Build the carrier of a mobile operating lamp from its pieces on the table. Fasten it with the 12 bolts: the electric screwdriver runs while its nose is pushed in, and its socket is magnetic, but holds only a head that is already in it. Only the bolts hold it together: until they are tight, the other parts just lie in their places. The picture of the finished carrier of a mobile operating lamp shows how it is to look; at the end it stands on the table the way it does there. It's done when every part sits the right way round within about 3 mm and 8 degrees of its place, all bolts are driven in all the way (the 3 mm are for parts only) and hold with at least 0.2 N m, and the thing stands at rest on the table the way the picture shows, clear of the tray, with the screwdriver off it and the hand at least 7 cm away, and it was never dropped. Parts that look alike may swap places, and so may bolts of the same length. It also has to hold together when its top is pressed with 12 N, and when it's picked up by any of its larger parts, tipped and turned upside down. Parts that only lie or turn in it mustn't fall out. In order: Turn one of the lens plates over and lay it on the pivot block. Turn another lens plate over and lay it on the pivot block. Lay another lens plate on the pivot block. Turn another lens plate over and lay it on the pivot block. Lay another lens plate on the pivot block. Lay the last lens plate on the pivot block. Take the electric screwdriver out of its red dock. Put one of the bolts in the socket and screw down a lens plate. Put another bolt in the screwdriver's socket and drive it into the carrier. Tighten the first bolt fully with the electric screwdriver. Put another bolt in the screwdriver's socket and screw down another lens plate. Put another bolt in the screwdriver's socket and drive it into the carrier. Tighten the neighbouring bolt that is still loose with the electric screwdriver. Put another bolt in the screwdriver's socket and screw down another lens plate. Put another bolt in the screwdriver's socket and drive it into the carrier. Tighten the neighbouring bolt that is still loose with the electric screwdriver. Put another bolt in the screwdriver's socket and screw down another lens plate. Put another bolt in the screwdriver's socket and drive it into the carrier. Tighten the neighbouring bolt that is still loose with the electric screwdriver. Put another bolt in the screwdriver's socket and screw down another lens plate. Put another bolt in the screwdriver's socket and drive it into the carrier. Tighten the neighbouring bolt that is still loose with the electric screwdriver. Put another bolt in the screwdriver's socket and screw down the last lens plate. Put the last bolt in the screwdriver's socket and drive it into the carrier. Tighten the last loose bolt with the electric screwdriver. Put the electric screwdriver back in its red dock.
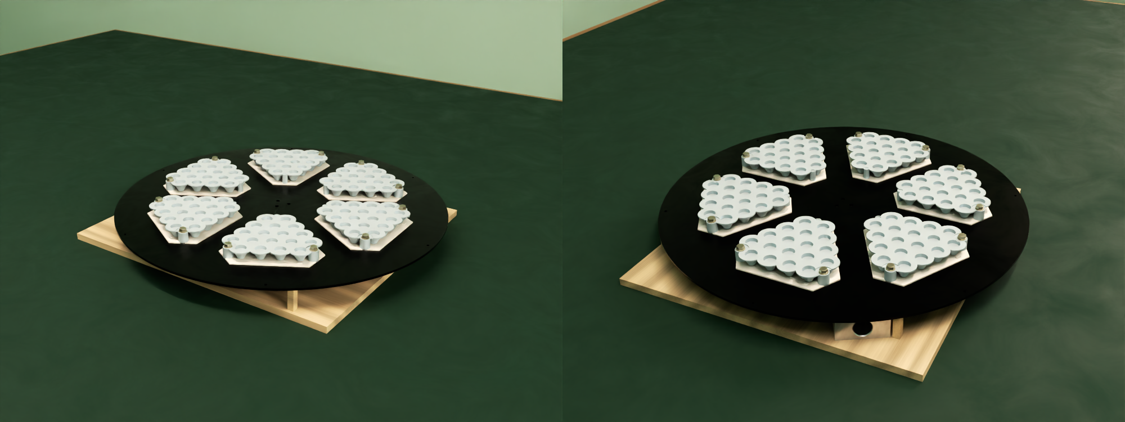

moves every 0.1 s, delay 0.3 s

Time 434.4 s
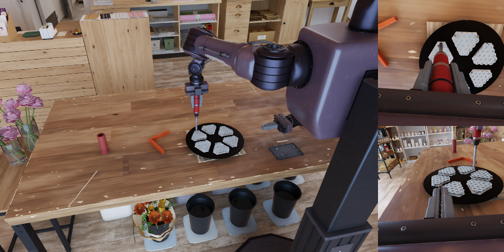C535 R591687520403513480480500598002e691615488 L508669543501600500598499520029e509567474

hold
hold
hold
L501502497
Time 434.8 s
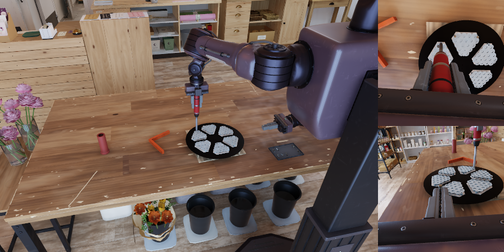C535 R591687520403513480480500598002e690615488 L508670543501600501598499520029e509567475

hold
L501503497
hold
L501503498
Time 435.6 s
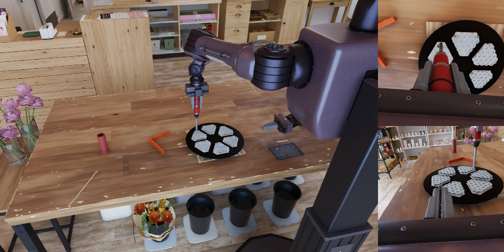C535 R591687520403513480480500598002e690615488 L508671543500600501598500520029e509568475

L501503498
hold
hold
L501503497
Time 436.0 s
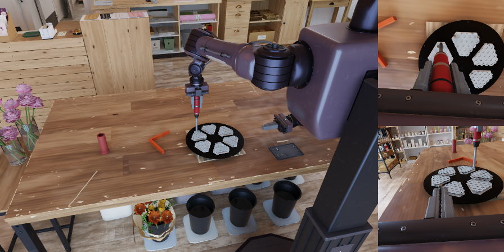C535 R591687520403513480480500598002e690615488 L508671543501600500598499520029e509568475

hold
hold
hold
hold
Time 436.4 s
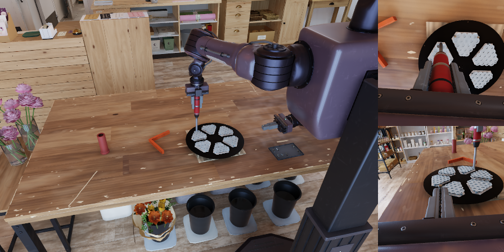C535 R591687520403513480480500598002e690615488 L508671543500600500598500520029e509568475

L501503498
hold
hold
hold
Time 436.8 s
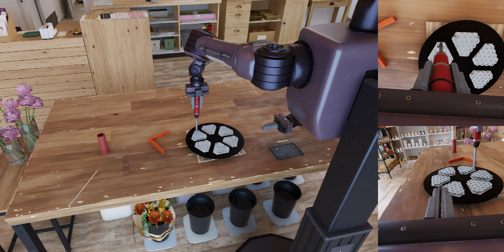C535 R591687520403513480480500598002e690615488 L508671543500600500598500520029e509568475

hold
hold
L500503497
hold
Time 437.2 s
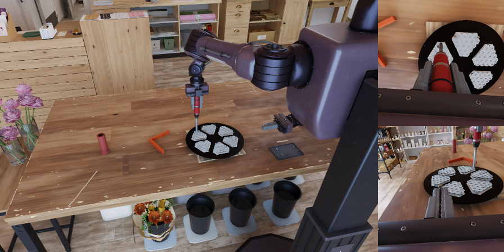C535 R591687520403513480480500598002e690615488 L508671543500600500598500521029e510568475

hold
hold
hold
hold
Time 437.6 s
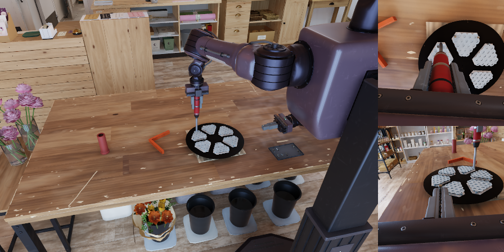C535 R591687520403513480480500598002e690615488 L508671543500600500598499520029e509568475

hold
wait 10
L500500498500497500500
L500497497500495500500
L501497497
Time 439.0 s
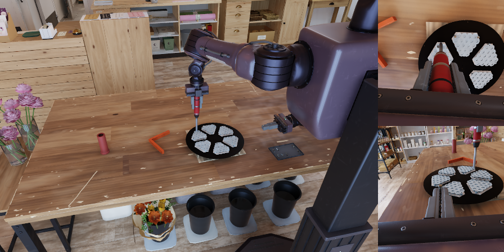C535 R591687520403513480480500598002e690615488 L508671543500600500598500520029e509568475

L501497498
L500495498499499500500
L500494497
L501493497
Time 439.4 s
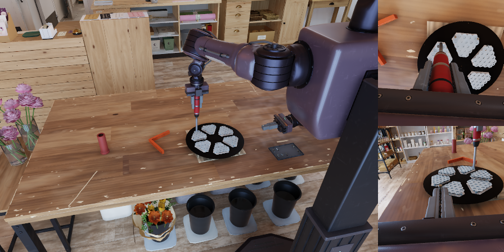C535 R591687520403513480480500598002e690615488 L508671543500600501597499525029e508568474

L501494498
hold
hold
hold
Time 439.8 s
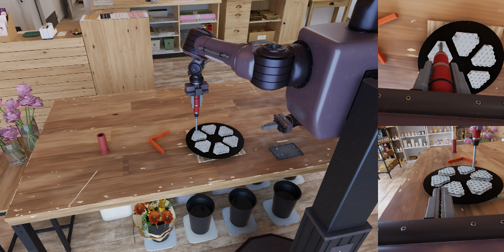C535 R591687520403513480480500598002e691615488 L508669543501600500597500525029e508567474

hold
hold
hold
hold
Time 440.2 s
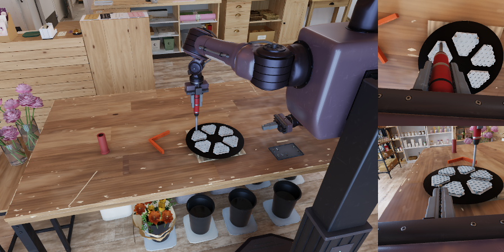C535 R591687520403513480480500598002e691615488 L508669543500600500597500525029e509567474

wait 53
L503493498
L506483497
L516478494
L529480489500501500500e497486497
Re496501501 L539483485
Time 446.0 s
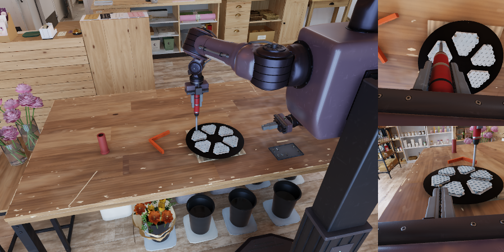C535 R591687520403513480480500598002e691615488 L508669543500600500597500525029e508566474

L544483484500501500500
L546484486
L546486487500501500500
L546485488
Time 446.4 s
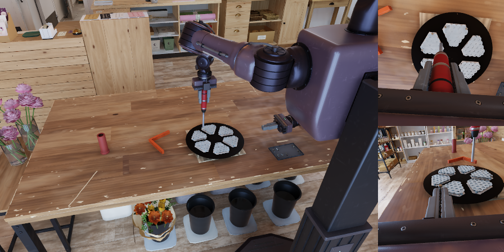C535 R591687520403513480480500598002e691615488 L520660539500600500597500525029e505560472

L547486488
L547486487500501500500
L546484487e519488512
L545482487500501500500
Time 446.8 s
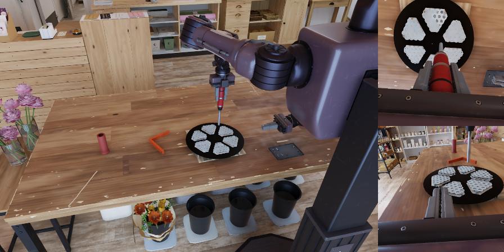C535 R591687520403513480480500598002e690615488 L537654534500600501597500523029e507557472

L546482487e524484513
L546483487499501499500e527482513
L544483488
L541486487500501500500e526490510
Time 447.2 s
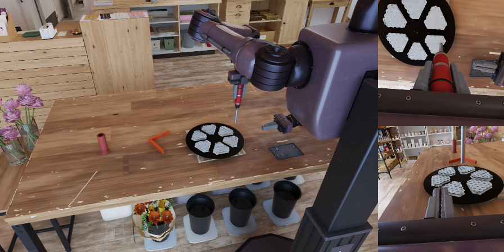C535 R591687520403513480480500598002e691615488 L561647528499600501598500522029e514552477

L539488488e529486508
L531493490
L521499492
L511502496
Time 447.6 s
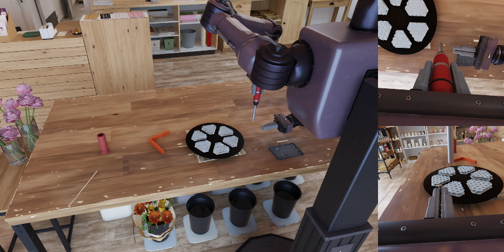C535 R591687520403513480480500598002e690615488 L578641524500600500598500521029e525546482

L503501498
hold
hold
hold
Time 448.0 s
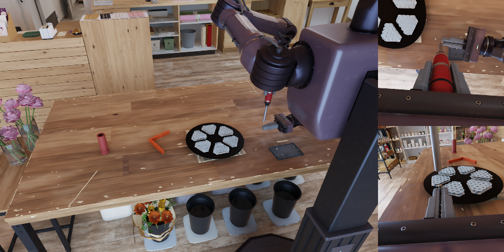C535 R591687520403513480480500598002e691615488 L591640520500600500598501521029e532544484

hold
hold
hold
hold
hold
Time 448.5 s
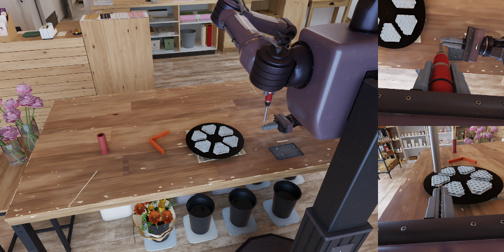C535 R591687520403513480480500598002e691615488 L591640520500600500598500521029e532544484

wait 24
L500504499
L501509499
L501510499
L500507499
L499505499
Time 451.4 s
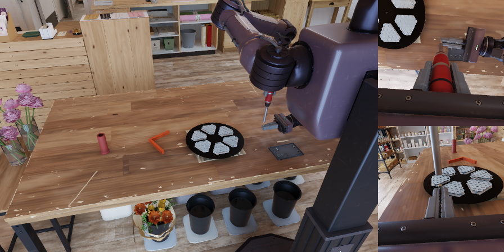C535 R591687520403513480480500598002e691615488 L592642521500600500598500521029e532545484

L499504498
L499503498
L499501498
L499501498
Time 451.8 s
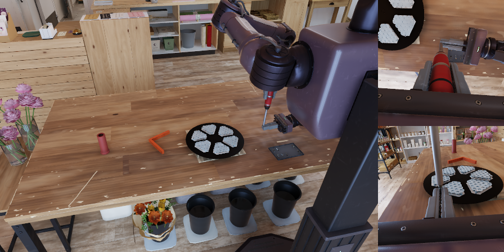C535 R591687520403513480480500598002e691615488 L592645521500600500598500521029e533547485

L499502498
L499505498
L498509498
hold
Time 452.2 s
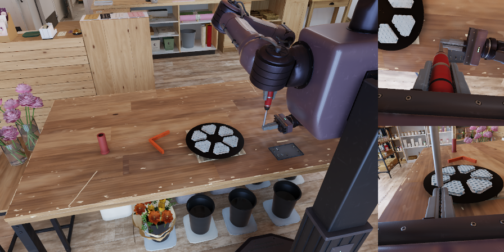C535 R591688520403513480480500598002e691615488 L592646521500600500598500521029e533548485

hold
L499501499
L499498498
L499497498
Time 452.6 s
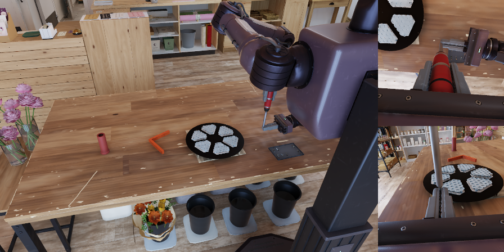C535 R591688520403514480480500598002e691615488 L592648521500600500598500521029e533549486

hold
hold
hold
hold
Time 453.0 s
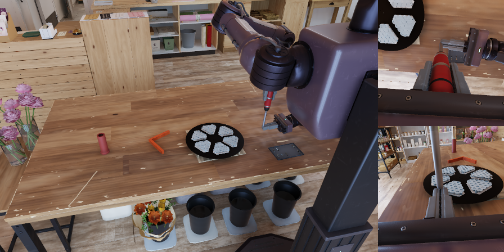C535 R591687520403513480480500598001e691615488 L591647521500600500598500521029e533548485

hold
hold
hold
hold
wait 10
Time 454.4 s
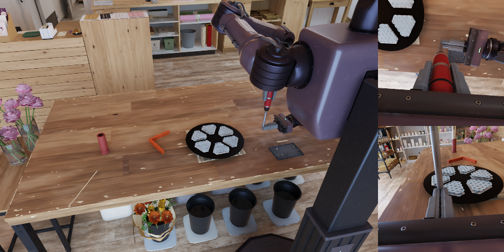C535 R591687520403513480480500598001e691615488 L591647521500600500598500521029e533549485

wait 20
R499498499500500500514
R499498499500500500508
hold
hold
R501499499 L499500498
R508501500499500500500 L492498496
R516504501498500498500 L482495494e487494494
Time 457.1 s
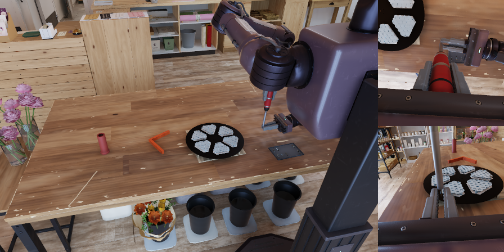C535 R591687520403513480480500598008e691615488 L591647521500600500598500521029e533548485

R519509498493502490500 L471495493
R516510494487504482500 L463498493
R514510490484506478500 L457502495
R512509488484507476500 L454505498
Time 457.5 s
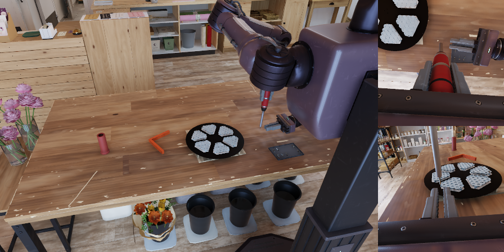C535 R595688521403514480480502598008e692614488 L588647520500600500598500521029e530547484

R512509488484509476500 L454506498
R511509488485510476500 L455506497e476500484
R511508488486512476500 L456507497
R512507489487514477500 L456507498
